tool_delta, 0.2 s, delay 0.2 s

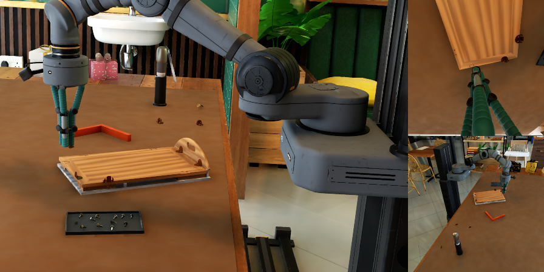R -296 447 1440, 1 100 -1, 85 -1 -52, 5. Base. Camera 528, 2 28 96, 100 -6 0

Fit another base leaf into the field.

R502490499501500504501
